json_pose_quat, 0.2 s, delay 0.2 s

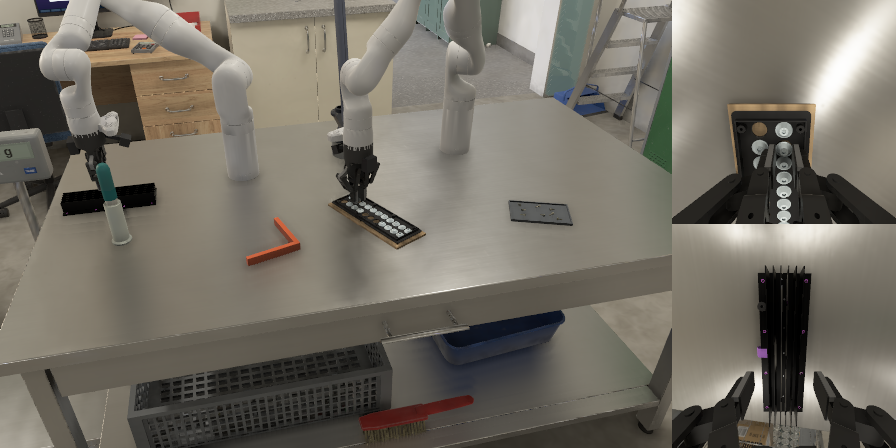R 156 -696 92, -14 1 -99, 99 0 -14, 64. L 321 -47 40, 0 0 -100, -44 90 0, 18. Camera 1579 -364 778, -82 17 -54, 21 98 -2
{"right": {"position": [0.156, -0.696, 0.092], "rotation": [0.052, -0.705, -0.706, 0.046], "gripper": 0.064}, "left": {"position": [0.321, -0.047, 0.040], "rotation": [0.002, -0.226, 0.974, 0.001], "gripper": 0.018}}

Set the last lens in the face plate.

{"left": {"gripper": 0.032}}
